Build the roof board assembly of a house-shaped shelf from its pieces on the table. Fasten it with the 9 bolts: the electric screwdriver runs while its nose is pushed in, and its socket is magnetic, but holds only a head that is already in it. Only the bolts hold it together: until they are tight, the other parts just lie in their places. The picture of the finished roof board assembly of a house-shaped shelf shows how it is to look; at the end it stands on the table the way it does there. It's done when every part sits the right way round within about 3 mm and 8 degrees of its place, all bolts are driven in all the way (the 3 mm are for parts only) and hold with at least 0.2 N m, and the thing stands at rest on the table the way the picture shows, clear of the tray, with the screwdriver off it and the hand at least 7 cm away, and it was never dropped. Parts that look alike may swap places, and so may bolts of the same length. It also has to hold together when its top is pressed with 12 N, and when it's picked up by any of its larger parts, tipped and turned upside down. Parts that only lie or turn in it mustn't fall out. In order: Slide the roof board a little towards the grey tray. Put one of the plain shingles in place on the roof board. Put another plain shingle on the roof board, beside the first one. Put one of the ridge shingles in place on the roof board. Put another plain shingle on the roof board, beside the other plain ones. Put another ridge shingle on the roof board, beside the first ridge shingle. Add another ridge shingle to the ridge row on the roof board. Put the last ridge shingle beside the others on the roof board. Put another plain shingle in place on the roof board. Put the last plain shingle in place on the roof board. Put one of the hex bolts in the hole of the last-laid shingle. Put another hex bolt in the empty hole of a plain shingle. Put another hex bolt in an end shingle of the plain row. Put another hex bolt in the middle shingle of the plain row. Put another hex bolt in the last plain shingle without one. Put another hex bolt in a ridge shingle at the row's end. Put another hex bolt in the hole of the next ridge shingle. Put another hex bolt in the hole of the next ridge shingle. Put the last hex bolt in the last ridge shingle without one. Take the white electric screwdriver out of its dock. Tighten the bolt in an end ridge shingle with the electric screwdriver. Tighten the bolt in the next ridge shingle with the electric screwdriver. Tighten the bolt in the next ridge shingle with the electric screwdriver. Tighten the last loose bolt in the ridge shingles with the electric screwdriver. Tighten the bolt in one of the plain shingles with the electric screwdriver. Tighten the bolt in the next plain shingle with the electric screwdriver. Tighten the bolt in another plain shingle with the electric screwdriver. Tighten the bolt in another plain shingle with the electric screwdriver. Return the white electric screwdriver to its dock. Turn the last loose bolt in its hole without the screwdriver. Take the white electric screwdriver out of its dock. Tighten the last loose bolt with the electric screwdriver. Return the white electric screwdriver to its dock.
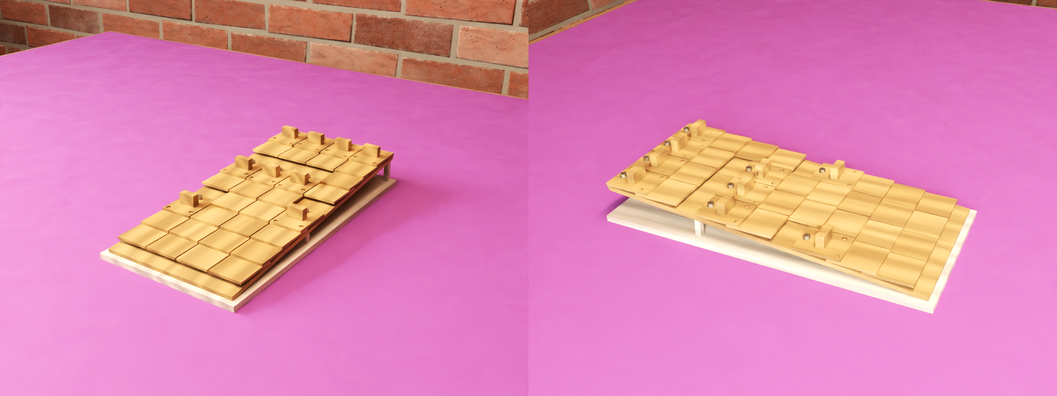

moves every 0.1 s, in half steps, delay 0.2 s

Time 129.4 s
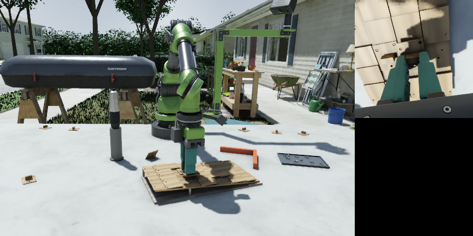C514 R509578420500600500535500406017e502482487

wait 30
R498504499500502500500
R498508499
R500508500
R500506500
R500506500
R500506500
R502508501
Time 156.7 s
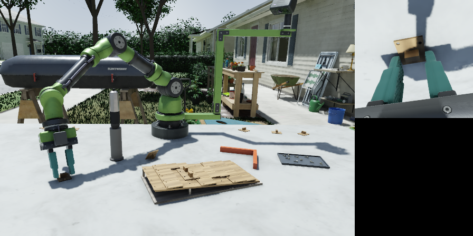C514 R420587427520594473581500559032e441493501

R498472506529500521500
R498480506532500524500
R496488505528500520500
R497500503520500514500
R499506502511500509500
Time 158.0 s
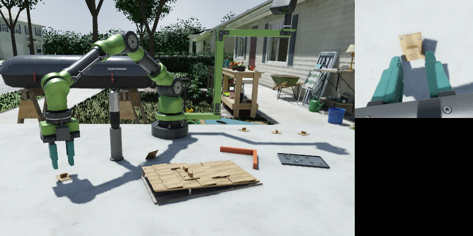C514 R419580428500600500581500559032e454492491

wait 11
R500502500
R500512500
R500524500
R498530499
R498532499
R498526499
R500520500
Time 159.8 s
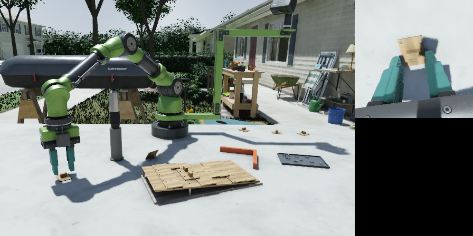C514 R419584428500600500581500559032e453494490

R500512500
hold
hold
R500498500500500500482
hold
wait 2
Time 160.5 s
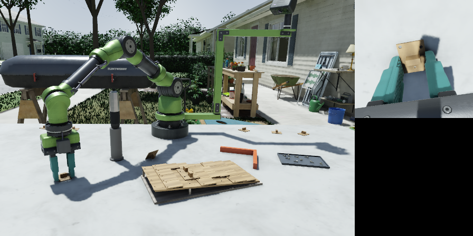C514 R419589428500600500581500559032e452496488

hold
hold
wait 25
R500492500
R502470501
R510448498500506500500
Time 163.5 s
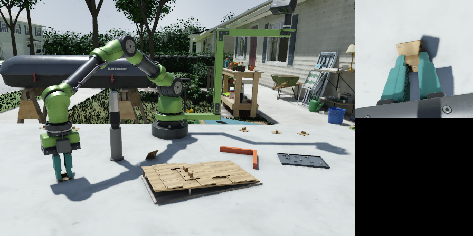C514 R419589428500600500581500559017e452496489

R528432492500522500500
R547432487500538500500
R565450486500550500500
R575468487500558500500
R574476488500560500500
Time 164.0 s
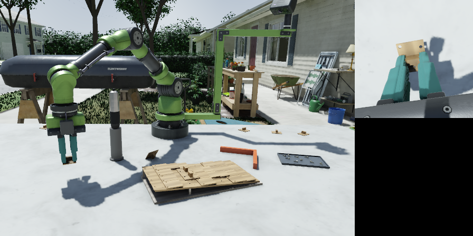C514 R426574426500600500591500541017e458489491

R573480487501560498500
R575482484501560498500
R576486482500560500500
R578488484500560500500
R581490483501560498500
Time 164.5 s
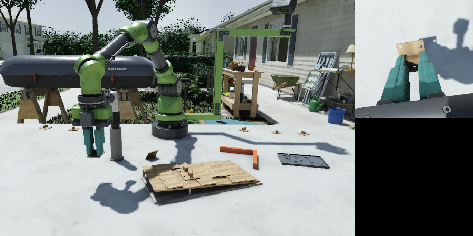C514 R447568422500600500599500486017e471482490

R579492482500560500500
R578494481500562500500
R578498481500562500500
R579502479500560500500
R577506478500558500500
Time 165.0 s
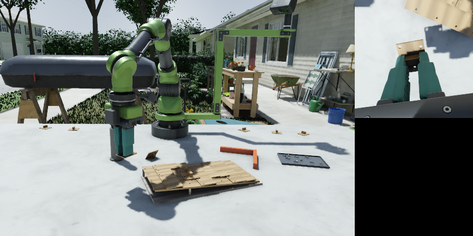C514 R468566417500600500576500435017e484481488

R570514480500554500500
R554528485498542499500
R533538491498528499500
R514540496
R503534500500504500500
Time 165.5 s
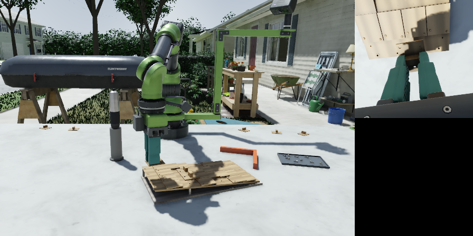C514 R486570412500600500538500408017e495484485

R497520500
R497508497
R500504497
R500504500
R500504500
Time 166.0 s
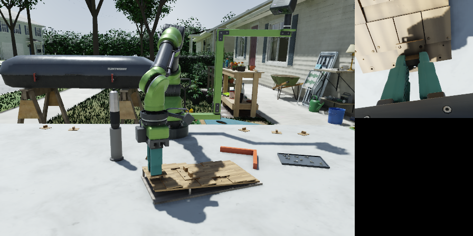C514 R487576412500600500535500406017e496487482

hold
R500500500
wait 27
R500504497
R499508494
R498508496
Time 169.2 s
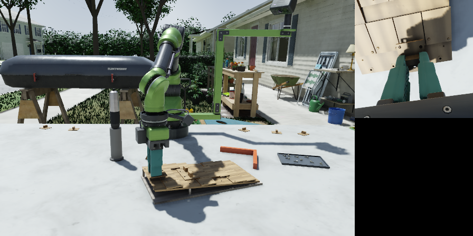C514 R487577412500600500535500406017e496487482

R498506499
R500508500
R500510500
R500510500
R500508500
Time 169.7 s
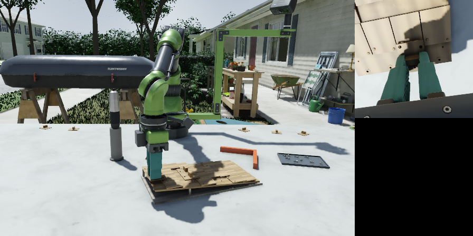C514 R486579411500600500535500406017e496488481

hold
hold
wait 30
R500506500500500500509
R500504500
R502504501
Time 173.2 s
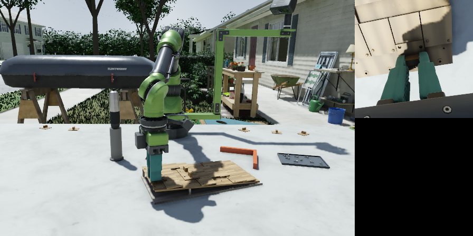C514 R486580411500600500535500406017e496489481

hold
hold
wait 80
R500496500
R501478498
R509456502500498500508
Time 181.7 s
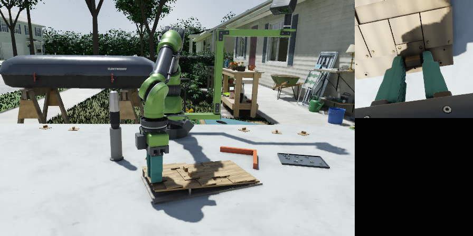C514 R487580411500600500535500406026e496489481

R528446523501490498500
R549450545503482497500
R566466559503478497500
R576480565501476496500
R581490569504474495500
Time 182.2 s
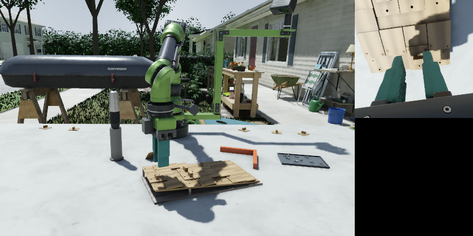C514 R492570416501600500542500409026e498482487

R582494570504472495500
R584494571504472495500
R584494571504474495500
R581496569505474497500
R578498569505474497500
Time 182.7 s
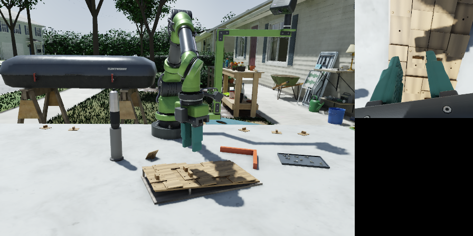C514 R514567434504600503563500422034e503472500

R578500569505474497500
R580502570504474495500
R576502572505472497500
R570500575505472497500
R568500578505472497500
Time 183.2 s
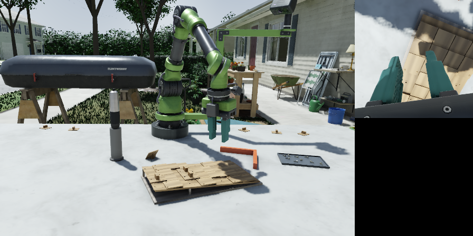C514 R536566453506599508580500440034e506467509

R565500582505472497500
R563502585507470498500
R560502585507470498500
R555504584507468498500
R552504581504468498500
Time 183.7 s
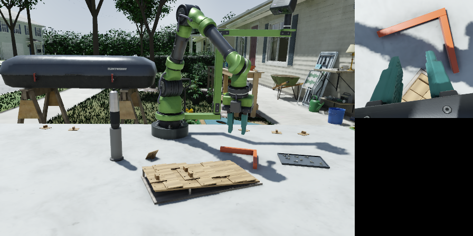C514 R554566475506599515593500464034e510465516

R544506588506468499500
R538506596507468498500
R533506599507468498500
R530506599507468501500
R526506598507466501500
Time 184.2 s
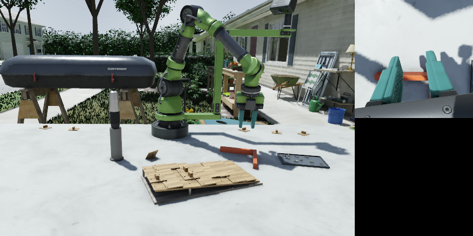C514 R567568499501598521600500493034e514465520

R520508599507466501500
R516510601507468501500
R515512602507468501500
R516512601506468502500
R517514599506468502500e537518496
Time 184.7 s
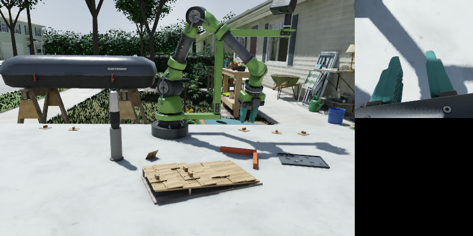C514 R574570526493596526597500524034e518465524

R514512599506468502500e537522483
R508510594506468502500e539526478
R507518580506472502500e545532477
R509532559504480501500e549538475
R506536533503490500500e540536476
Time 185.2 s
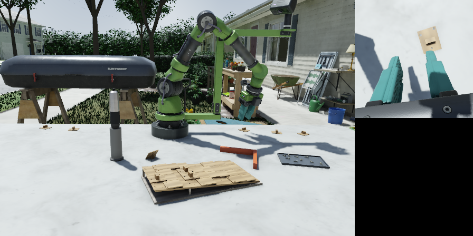C514 R577573553483595527585501552034e528470523

R503532515503496500500
R500520503
R500506500500500500500
hold
hold
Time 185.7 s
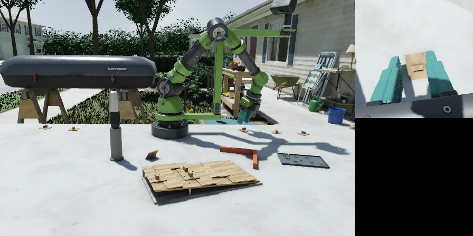C514 R578581562479594528579500561034e537478518

hold
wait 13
R500510500
R502522501
R500530500
R499528502e516520487
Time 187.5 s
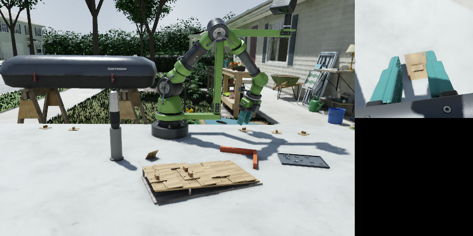C514 R578582562479594527579500561034e537478518

R499518502
R500508500
hold
R500500500500500500481
hold
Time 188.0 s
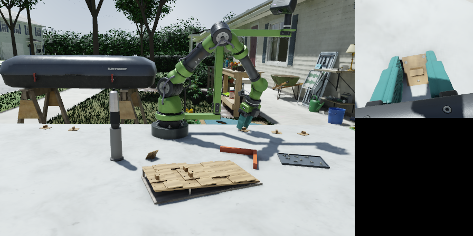C514 R578587562479594527580500561034e541482516

hold
hold
hold
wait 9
R500490497
R499470492
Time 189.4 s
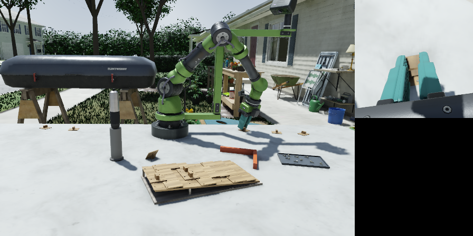C514 R578587562479594527580500561017e541482516

R494460472
R485468436
R478480410
R477488399
R477492396
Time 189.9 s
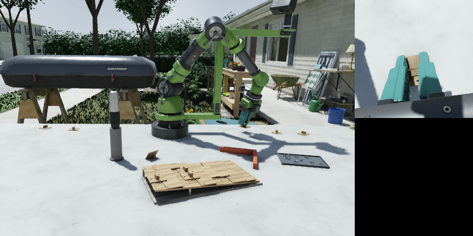C514 R576580552479594527580500561017e534477514

R474496399e461496466
R473502400
R474508399
R476512403
R479516415
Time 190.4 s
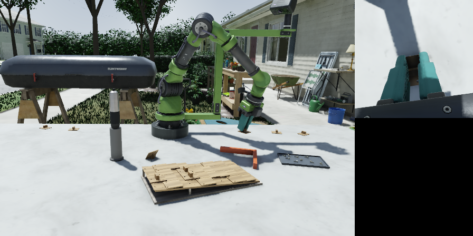C514 R569579525479594528580500561017e522475505

R485518433
R490520456
R493524474
R497526487
R499522494
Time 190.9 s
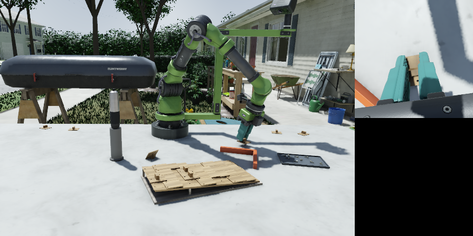C514 R565584506479594528580500561017e519478498

hold
R500502500
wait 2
R499500502500500500515
hold
R500500500
hold
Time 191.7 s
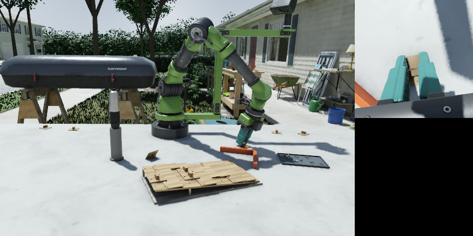C514 R565587505479594527580500561017e520480496

hold
hold
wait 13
R501490498498500499500
R503474497497500497500
R505466494488500490500
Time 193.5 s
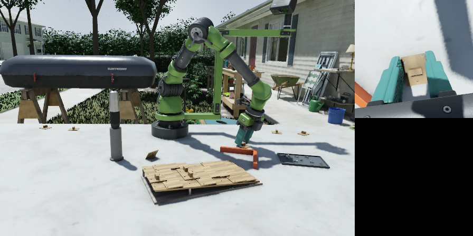C514 R565587505479594527580500561032e520480496

R509468489475500480500
R511476486469500478500
R511486486471500479500
R509496489478500482500
R505504494486500489500
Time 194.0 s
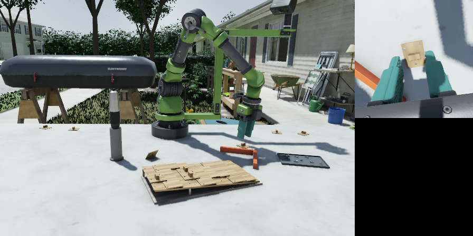C514 R567580503493599509579500561032e514471506

R501506498494500495500
hold
hold
hold
hold
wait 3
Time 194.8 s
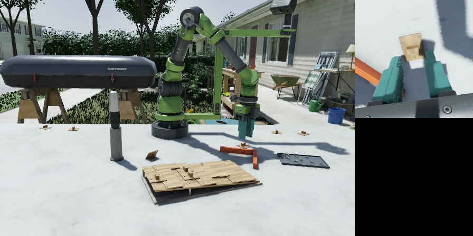C514 R568580502500600501579500561032e513468511

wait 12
R501502498
R501512498500498500500
R501524498
R498530499500498500500
R499528502
R499524502500498500500
R501518498
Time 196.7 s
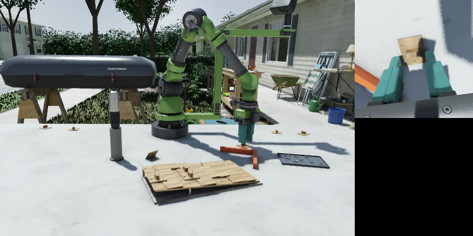C514 R568585501500600501578500562032e515470508

R501512498
R500504500
hold
R500498500500500500482
R500500500
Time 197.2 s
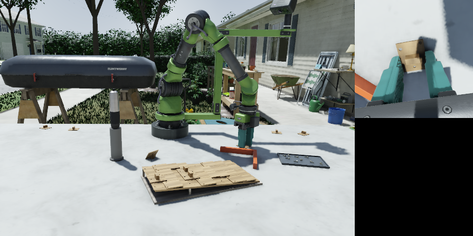C514 R568589501500600501578500562032e517472506

hold
hold
hold
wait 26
R500492500e493498499
R499468502
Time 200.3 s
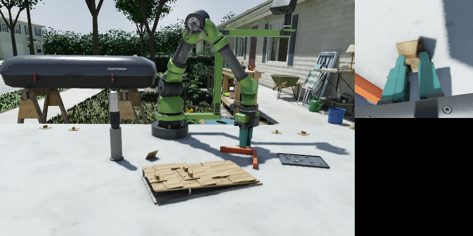C514 R568589501500600501578500562017e517472507

R492444494500506500500
R478432469500520500500
R463436444500534500500
R450456426500546500500
R443474415500552500500
